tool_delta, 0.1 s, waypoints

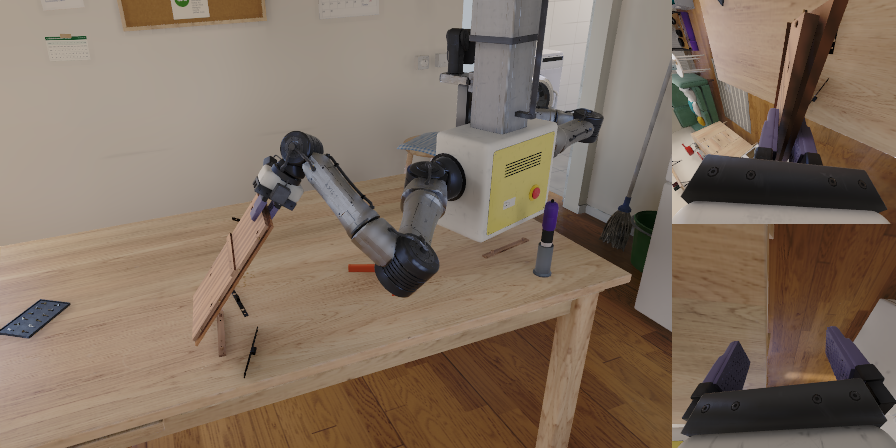R 543 648 1889, 0 100 0, 80 0 60, 94. L -187 472 1043, -58 80 -14, 78 60 18, 15. Base. Camera 763, -2 43 90, 100 4 0

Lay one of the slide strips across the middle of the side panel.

R500500500500500500500 L553475481515506504485 B500500500
